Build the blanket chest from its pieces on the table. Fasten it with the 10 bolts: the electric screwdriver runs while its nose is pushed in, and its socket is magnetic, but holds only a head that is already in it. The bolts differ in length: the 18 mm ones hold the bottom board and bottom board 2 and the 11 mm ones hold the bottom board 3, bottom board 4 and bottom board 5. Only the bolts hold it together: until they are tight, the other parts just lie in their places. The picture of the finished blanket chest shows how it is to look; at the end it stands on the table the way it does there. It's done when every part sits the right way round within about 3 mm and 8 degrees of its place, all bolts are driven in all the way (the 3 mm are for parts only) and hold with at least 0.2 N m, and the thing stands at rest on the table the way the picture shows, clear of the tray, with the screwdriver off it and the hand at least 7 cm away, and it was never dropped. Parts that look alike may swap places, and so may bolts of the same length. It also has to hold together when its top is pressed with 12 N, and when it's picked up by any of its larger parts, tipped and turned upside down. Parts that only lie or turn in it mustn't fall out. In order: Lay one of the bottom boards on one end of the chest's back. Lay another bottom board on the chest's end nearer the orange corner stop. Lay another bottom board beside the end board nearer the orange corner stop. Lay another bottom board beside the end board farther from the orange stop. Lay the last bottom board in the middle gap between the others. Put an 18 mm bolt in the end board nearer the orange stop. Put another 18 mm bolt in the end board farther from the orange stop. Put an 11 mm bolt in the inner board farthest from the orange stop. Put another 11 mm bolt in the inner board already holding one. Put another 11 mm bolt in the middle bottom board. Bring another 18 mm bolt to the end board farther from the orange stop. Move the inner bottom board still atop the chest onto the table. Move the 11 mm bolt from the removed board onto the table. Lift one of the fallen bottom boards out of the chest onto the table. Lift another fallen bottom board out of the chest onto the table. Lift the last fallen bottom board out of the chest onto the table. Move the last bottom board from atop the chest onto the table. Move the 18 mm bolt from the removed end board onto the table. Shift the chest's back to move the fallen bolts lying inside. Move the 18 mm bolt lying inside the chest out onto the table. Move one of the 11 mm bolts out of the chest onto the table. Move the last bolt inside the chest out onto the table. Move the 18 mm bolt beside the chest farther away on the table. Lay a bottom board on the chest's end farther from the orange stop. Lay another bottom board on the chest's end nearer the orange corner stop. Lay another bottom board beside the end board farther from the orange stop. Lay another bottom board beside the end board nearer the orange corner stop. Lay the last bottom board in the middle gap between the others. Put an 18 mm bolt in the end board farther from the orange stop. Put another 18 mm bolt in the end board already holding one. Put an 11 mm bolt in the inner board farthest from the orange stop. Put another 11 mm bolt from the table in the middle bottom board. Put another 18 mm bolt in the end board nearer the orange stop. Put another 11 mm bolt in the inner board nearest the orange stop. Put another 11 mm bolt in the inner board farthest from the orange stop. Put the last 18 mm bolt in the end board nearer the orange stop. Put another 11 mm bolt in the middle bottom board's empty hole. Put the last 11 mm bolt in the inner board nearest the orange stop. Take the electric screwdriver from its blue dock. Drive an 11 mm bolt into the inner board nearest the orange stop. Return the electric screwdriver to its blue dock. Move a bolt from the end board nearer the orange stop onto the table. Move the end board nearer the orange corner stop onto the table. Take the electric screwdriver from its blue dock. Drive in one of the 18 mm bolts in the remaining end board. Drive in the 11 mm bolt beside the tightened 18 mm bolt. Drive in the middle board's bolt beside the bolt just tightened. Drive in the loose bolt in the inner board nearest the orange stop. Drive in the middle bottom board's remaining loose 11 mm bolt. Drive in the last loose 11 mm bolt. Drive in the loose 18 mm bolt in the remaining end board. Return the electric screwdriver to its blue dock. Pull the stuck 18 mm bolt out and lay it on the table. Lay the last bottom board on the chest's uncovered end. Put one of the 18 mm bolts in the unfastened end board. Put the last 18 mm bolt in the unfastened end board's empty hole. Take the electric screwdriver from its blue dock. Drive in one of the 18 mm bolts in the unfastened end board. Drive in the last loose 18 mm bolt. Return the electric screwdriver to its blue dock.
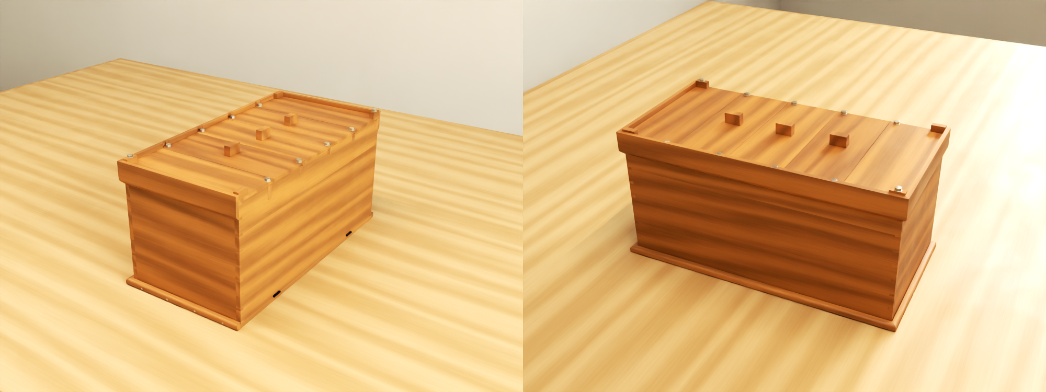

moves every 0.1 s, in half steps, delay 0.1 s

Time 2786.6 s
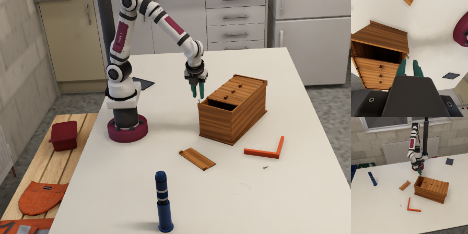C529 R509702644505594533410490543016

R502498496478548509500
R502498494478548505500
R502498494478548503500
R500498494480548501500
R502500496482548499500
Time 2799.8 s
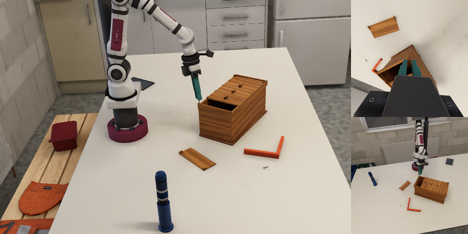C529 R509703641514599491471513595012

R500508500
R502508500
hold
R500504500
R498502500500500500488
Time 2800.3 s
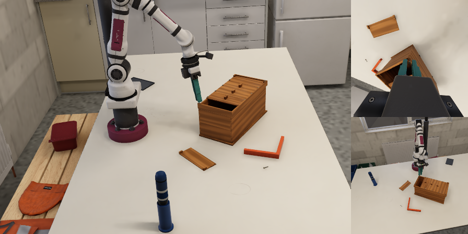C529 R509705642515598490471514595012

hold
hold
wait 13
R500500500500498500500
R500500500500494500500
R500500500498488500500
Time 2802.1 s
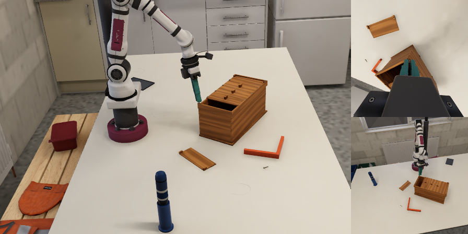C529 R509705642515598490471514595006

R500500500498480502500
R500500502496472502500
R500500502494468502500
R500498502494464504500
R500498500496462504500
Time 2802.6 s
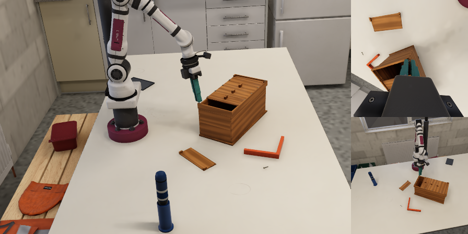C529 R509705642515598490454516587006

R500498498496464504500
R500498498494464502500
R500498500494464502500
R500498500494462504500
R502498500494462504500
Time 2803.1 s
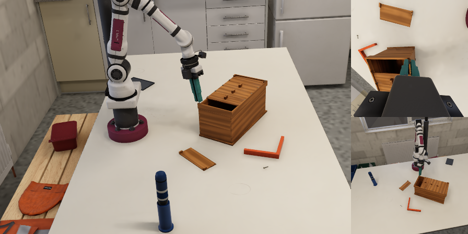C529 R509705642516598491428518567006

R502498500494464504500
R502498500494464502500
R500500500494464502500
R500498500494464504500
R500498502494462504500
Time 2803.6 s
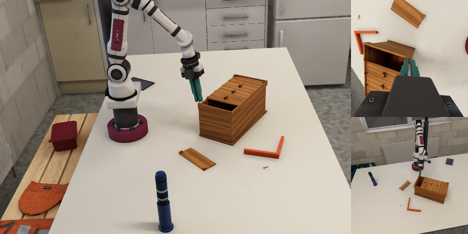C529 R509705642516598490408518535006

R500498502494462504500
R500498500494464502500
R500498500494464502500
R500498500494464504500
R500498500494464504500
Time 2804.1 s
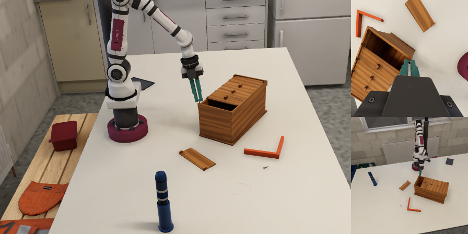C529 R508705642516598490401516502006

R500500500494464504500
R500498500494464504500
R500498500494464504500
R500498500494464502500
R500498502496468502500
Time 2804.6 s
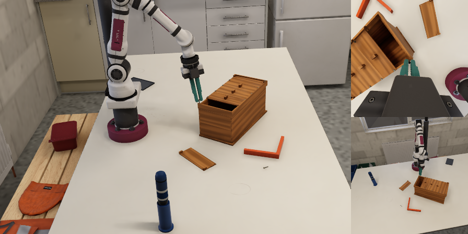C529 R508705642515598490404512473006

R500498502496476502500
R500498500498482502500
hold
R502498500500496500500
hold
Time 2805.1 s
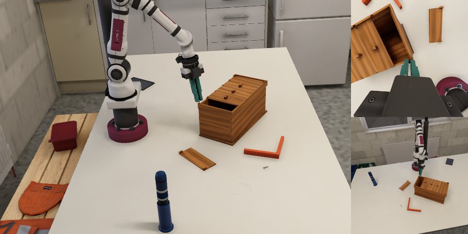C529 R508705642515598491412509454006

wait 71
R500500500
R500500500500500500508
R500500498
R500500498500500500514
R500500500500500500509
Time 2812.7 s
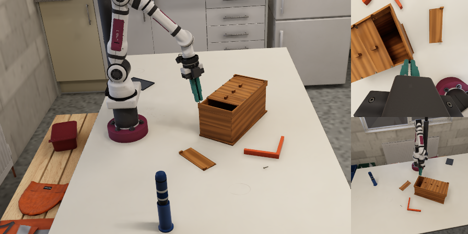C529 R508705642515598491412509454006

hold
hold
hold
R500498500
R498496500
R498492500502502500500
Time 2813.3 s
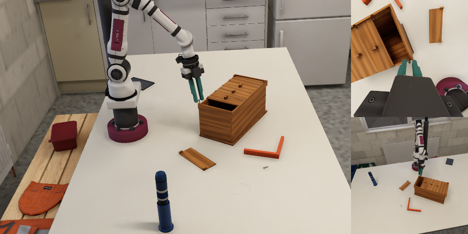C529 R508705642515598491412509454015

R498488502506508498500
R498488504512516495500
R498490504518526493500
R500494504526534493500
R500498504530538492500
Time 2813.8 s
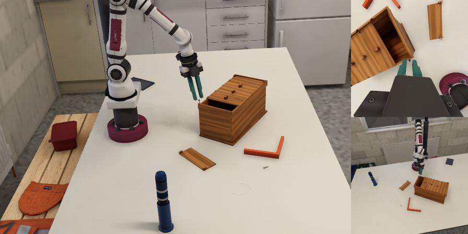C529 R508703642518598498407517468015

R500500504532540494500
R500498504534542494500
R502498504536542496500
R502496502536542498500
R502496502536542500500
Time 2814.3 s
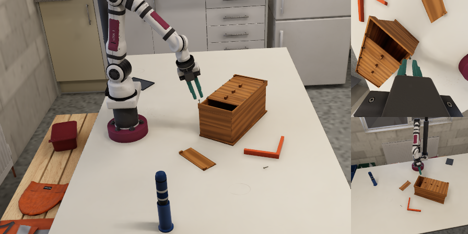C529 R508702643525595518403525506015

R500498504536540502500
R500500502534536504500
R500498502530532504500
R502498502524524503500
R502498502516516503500
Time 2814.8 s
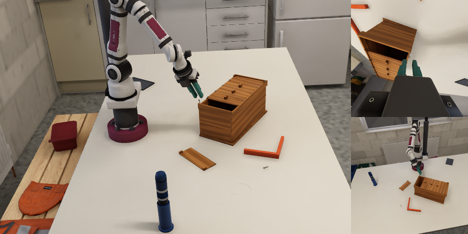C529 R509701644533587536412515545015

R502500500508510502500
hold
hold
hold
hold
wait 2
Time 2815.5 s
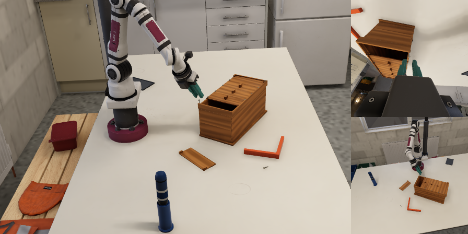C529 R509701644535585540416510553015

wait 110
R500500500502500500503
R500502500502498500500
R500506500500498502500
R502510498500498502495
R502512498500498502500
R502514498
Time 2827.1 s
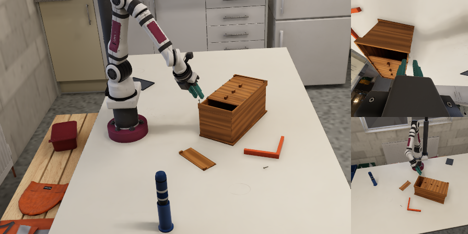C529 R509702644534585541415509552018

R502514498500498500505
R500512498
R500510498
R502510500
R502508500
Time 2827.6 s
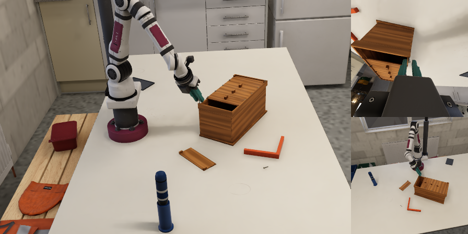C529 R510705643533585542414508551013

R500506500
R500504498
hold
R500500500
R500500500500500500487
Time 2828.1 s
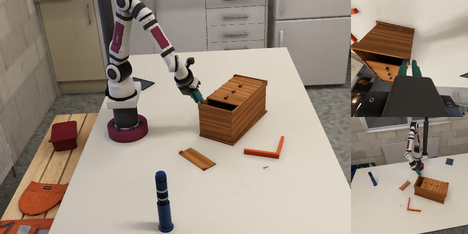C529 R510707643533585542414508551013

hold
R500500500
hold
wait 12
R500500500502500502500
hold
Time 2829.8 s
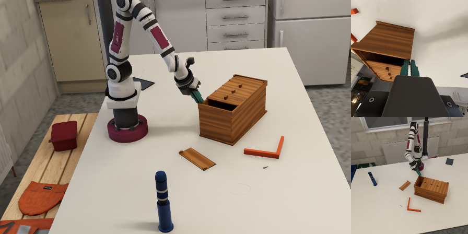C529 R510707643533585542414508551006

R500500500502500504500
R498500500504500506500
R498498500504500508500
R498498500504500508500
R500498500504500508500
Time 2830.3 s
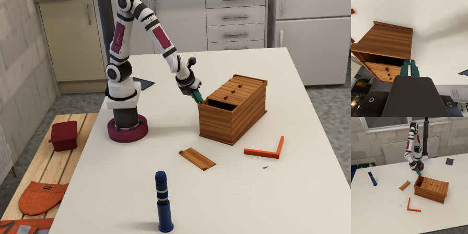C529 R510707643529585544414503551006

R498500500505500510500
R498500500507500510500
R500500500507500510500
R500500500505500510500
R498500500505500510500
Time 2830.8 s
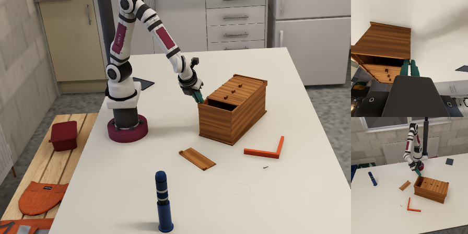C529 R510706643524585547414496551006

R498502500507500510500
R498502500507502512500
R500502500507502512500
R500502502507500512500
R500502502505500512500
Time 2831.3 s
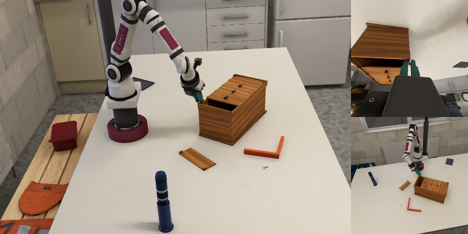C529 R510706643518584551414488550007

R500502502505500510500
R500500500507502510500
R500500500507502512500
R500502502507500512500
hold
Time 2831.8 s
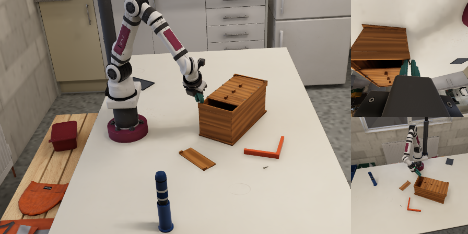C529 R510706643514583554415482550008

hold
R500502502502502506500
hold
hold
hold
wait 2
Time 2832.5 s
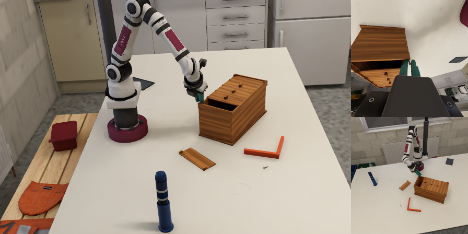C529 R510706643512583555416479550008

hold
hold
hold
hold
hold
hold
hold
hold
hold
hold
hold
hold
hold
hold
R500502500
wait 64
R500502500500500502500
R500502500500500500500
R500504500498500498500
R500504502496500496500
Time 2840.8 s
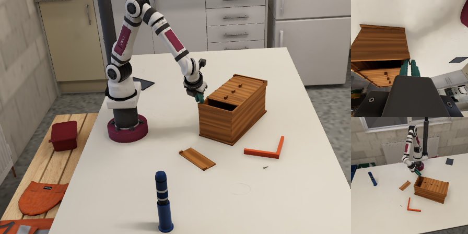C529 R510706643513583555416480550008

R500502500494500492500
R500502500491500490500
R500500502493500490500
R500500500493500490500
R500502500494500492500
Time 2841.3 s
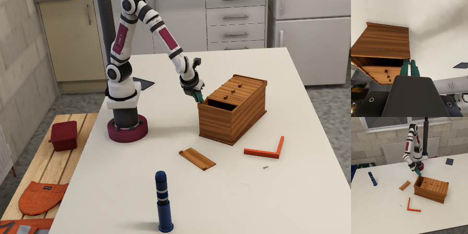C529 R510706643522584549414492551006

R500500500494502494500
R500500500496500494508
hold
R500500498498500500514
R500500498498500500508
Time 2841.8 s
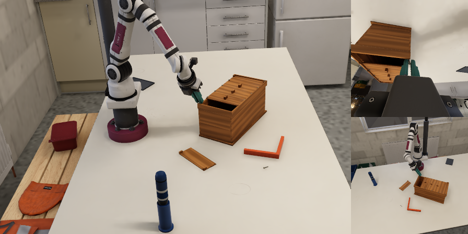C529 R510706643526585546414499551014

R500500500500500500500
hold
hold
hold
hold
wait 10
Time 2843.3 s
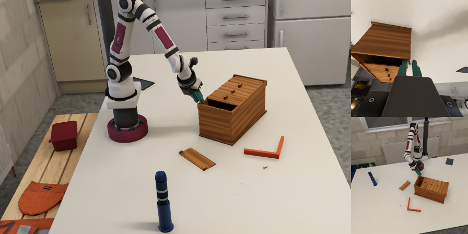C529 R510707643527585546414499551014

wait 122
R500498500
R500494502
R500488502
R498482500500500500540
R495478490496498496540
R491476478491494490540
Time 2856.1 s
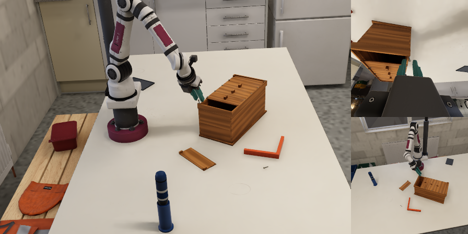C529 R509704643527585546414500551024

R484478457483488483530
R478478431475482477500
R475480411469480476500
R472484399467480476500
R472486391467480480500
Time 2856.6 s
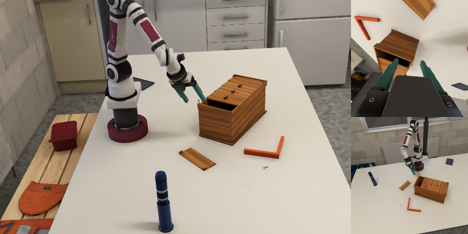C529 R504698627537587533410525537062

R472488387467480484500
R472486387465482488500
R468484388465482490500
R466484388468484492500
R464486388468484494500
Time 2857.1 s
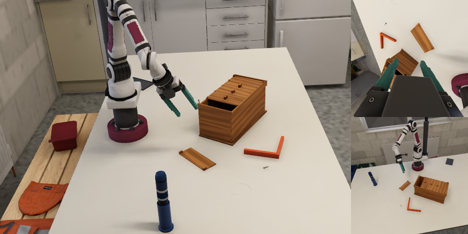C529 R496694598546588516411544511062

R464486390468484498500
R462484390468484500500
R464486388466486502500
R464492384466486502500
R464492384466484504500
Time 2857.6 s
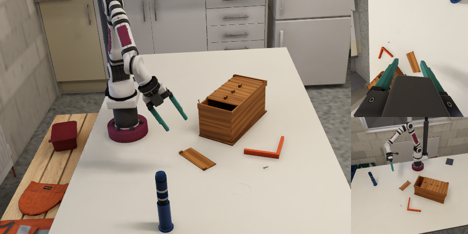C529 R487690570547588498412546486062

R462490388466484506500
R462492388466484510500
R464494384465482512500
R466496384463480516500
R464498388461480520500
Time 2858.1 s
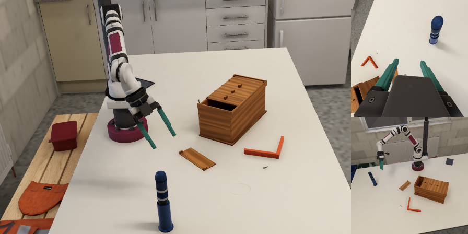C529 R477688540542588480414532460062

R468512396463480522500
R477528405465480522500
R488542421471484518500
R497550440481490513500
R504546460488496509500
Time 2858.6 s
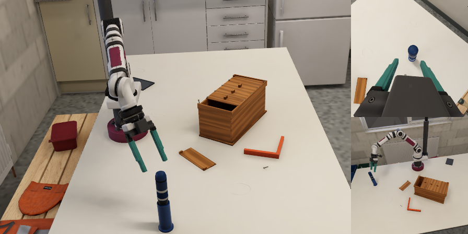C529 R471694516532587463420504440062

R507536476
R505524488
hold
R502502500498500500500
hold
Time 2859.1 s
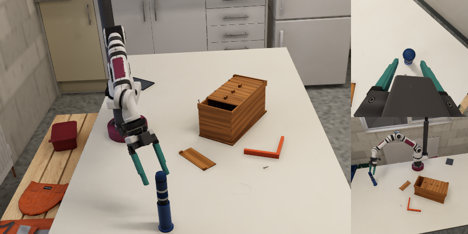C529 R472701512530587460420500439062

hold
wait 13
R500500498500500500488
R502504498
R504510496
R508518492
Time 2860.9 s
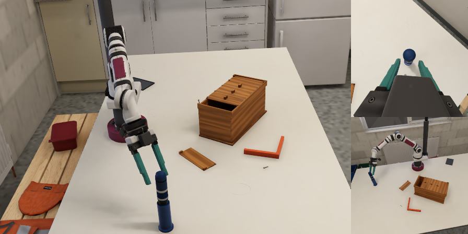C529 R472701512530587460420500439050

R509526489
R513532485
R513538481
R513538479
R513534483
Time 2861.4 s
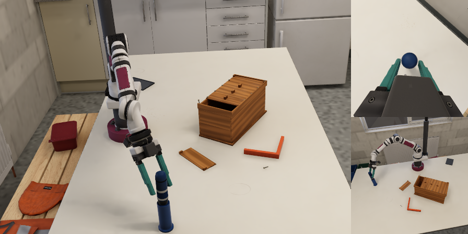C529 R475710507530587460421500439050

R511524487
R508516492
hold
hold
hold
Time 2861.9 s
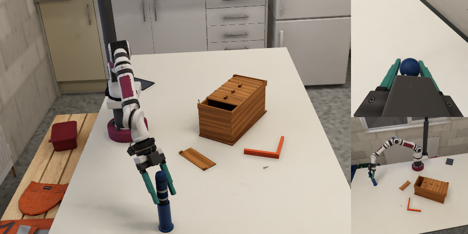C529 R477714506530587460420500439050

R500500500500500500460
R500500500500500500460
R500500500500500500460
R500500500500500500465
R500500500
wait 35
R500494500
R500482500
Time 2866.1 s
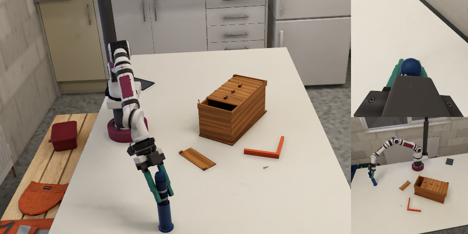C529 R477714506530587460420500439034

R500458500
R500434502
R500416502
R500402502
R500400506502502498500
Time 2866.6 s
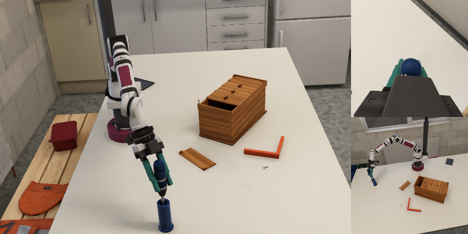C529 R477702506530587460420500439034

R503406514506506496500
R506424530514516493500
R509444550519524489500
R512464569527532486500
R515482583533540484500
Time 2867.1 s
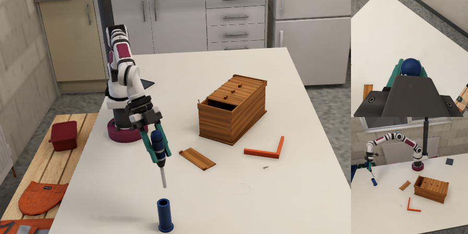C529 R478681512530588464415508448034

R515490591537544486500
R517492593539546488500
R519490595540548490500
R519490597538548494500
R519492597538548498500
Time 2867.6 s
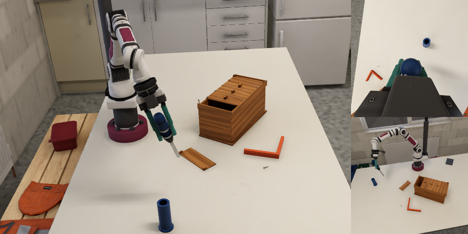C529 R482677535530593480405529491034

R521492597538550500500
R519492599536550502500
R518492603532550506500
R516492605533552510500
R518492603531552512500
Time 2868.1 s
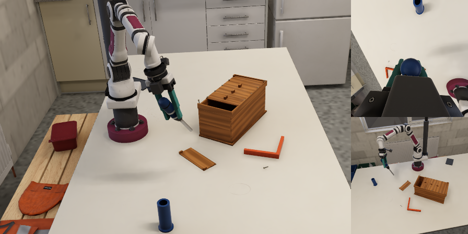C529 R488675563523597497414522546033

R517492599529554514500
R517492599527554517500
R518492601525554517500
R515494599521554519500
R513494597519554523500
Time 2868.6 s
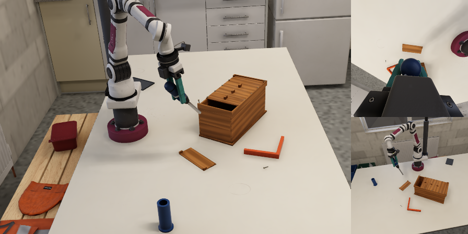C529 R492673586513599510441500580033

R513492599517552525500
R513490599513552525500
R509490600510554528500
R509488596506554530500
R515486591504554530500
